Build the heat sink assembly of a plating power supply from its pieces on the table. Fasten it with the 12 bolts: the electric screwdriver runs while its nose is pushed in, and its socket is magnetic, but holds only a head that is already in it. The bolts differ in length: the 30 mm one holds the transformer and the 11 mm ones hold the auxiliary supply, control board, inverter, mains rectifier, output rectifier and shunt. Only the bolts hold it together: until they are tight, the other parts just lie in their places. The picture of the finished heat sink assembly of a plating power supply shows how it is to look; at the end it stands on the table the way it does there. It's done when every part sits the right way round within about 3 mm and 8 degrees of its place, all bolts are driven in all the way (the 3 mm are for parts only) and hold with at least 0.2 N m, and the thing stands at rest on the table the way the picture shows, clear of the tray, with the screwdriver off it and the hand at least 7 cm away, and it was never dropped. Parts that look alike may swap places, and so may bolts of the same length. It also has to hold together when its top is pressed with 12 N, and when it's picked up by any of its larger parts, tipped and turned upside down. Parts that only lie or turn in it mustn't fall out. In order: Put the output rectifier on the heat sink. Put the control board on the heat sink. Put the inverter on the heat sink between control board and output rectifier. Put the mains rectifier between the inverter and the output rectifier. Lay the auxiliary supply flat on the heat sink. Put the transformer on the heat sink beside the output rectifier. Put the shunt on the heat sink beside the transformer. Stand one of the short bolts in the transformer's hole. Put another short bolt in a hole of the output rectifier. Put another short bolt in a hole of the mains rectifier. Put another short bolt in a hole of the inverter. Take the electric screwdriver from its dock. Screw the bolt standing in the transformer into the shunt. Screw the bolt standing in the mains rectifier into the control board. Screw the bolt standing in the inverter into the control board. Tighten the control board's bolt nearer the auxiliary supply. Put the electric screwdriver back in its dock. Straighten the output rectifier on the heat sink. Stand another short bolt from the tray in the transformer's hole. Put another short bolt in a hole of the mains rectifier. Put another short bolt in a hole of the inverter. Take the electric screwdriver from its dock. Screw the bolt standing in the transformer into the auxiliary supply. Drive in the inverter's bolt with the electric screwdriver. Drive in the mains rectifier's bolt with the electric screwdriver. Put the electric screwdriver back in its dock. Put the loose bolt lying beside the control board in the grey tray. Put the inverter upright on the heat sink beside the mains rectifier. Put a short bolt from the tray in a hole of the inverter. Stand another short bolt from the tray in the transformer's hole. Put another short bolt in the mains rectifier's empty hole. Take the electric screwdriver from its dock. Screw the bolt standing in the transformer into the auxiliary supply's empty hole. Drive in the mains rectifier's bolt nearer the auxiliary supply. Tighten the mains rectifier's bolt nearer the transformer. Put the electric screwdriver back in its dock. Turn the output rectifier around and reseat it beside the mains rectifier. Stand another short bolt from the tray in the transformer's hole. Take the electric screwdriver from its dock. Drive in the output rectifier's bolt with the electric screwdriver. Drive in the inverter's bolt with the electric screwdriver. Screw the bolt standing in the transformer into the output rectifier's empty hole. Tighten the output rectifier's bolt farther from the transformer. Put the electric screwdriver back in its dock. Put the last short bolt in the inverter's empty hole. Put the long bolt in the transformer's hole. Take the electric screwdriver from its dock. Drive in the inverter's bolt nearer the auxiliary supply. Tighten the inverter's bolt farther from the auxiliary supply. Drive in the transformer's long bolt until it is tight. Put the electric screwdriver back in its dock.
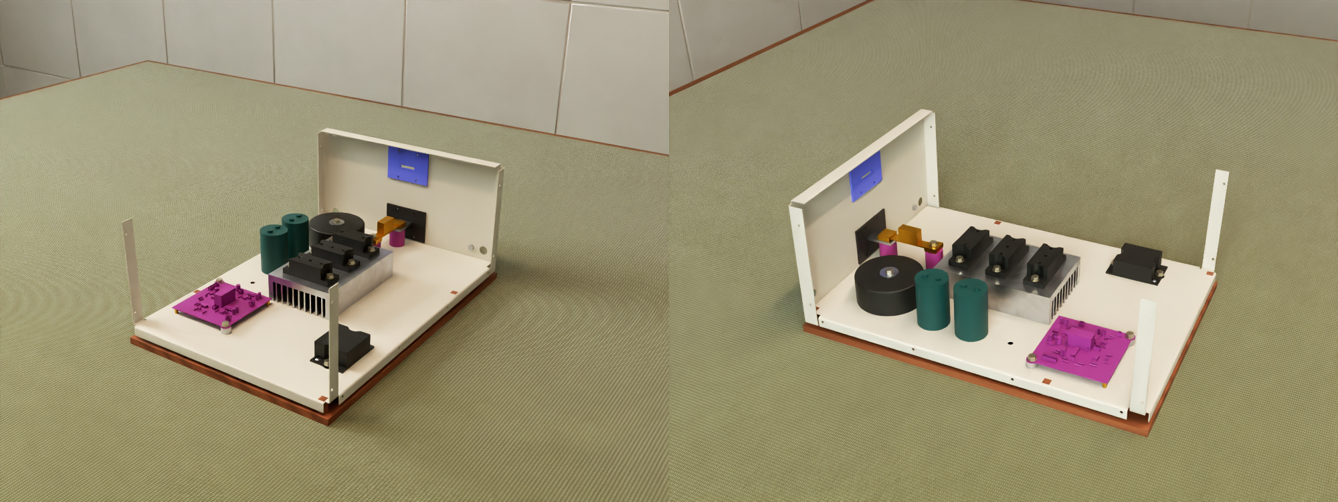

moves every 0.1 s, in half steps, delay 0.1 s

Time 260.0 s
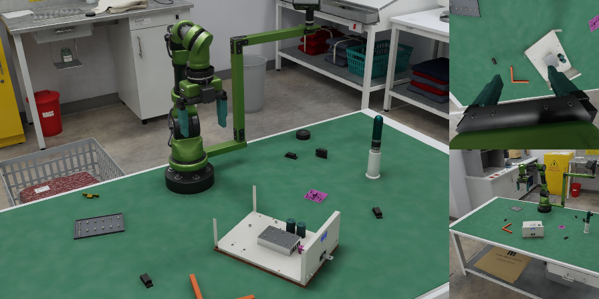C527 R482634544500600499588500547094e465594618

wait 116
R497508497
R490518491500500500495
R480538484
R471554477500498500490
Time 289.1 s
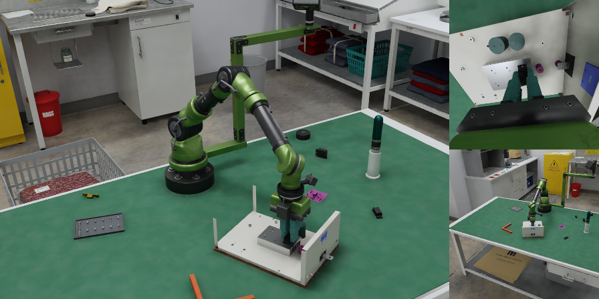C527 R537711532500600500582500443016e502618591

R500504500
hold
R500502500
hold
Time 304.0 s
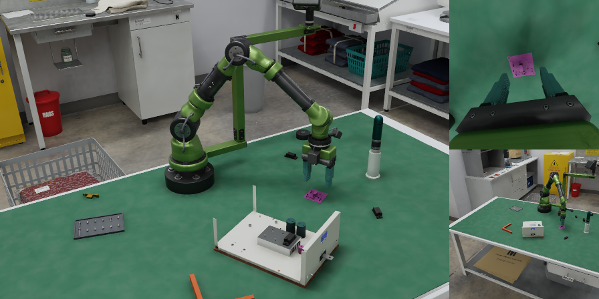C527 R566711602500600500581500441064e508608624

R495512503
R494518505500498500495
R494524505
R494526505502500499495
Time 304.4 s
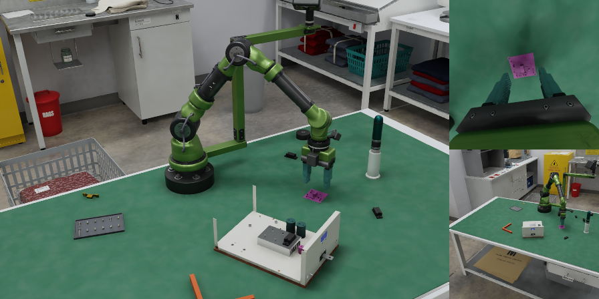C527 R566713602500600500581500441059e508608624

R497528503
R498528501500500500495
R498522501
R500514500500500500495
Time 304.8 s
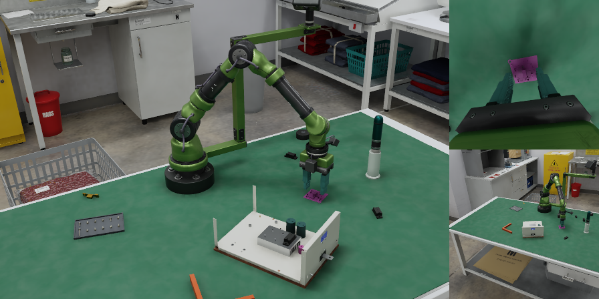C527 R565719603500600501581500441049e511610623

R500508500
R500504500500500500495
hold
R500500500500500500495
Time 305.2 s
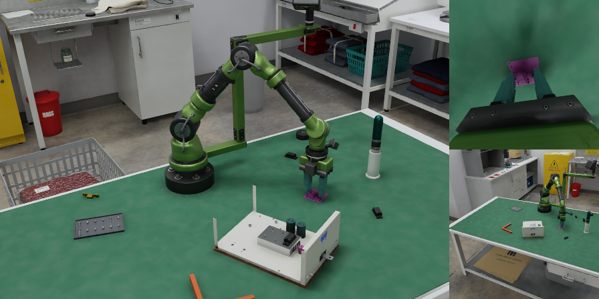C527 R565721603500600501581501441039e512611623

hold
R501500498500500500495
hold
R502502499500500500495
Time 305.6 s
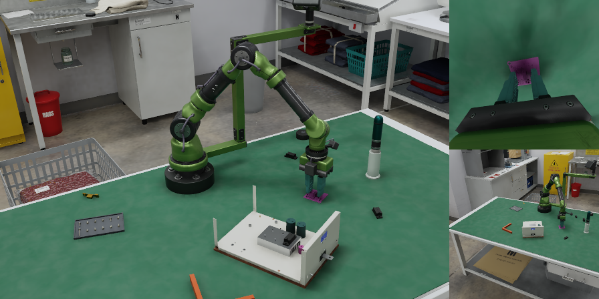C527 R565721603500600501581501441029e512611623

R502500499
hold
hold
hold
hold
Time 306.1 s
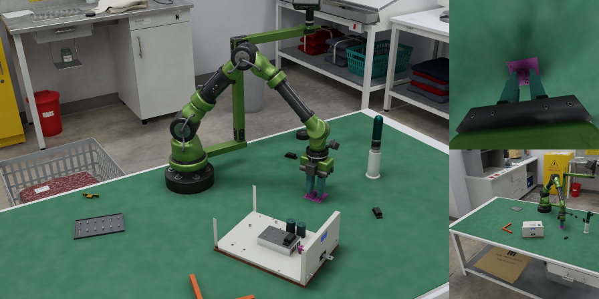C527 R565721603500600501581501441024e512611623

R500500500500500500495
hold
R500500500500500500495
hold
R500500500500500500495
hold
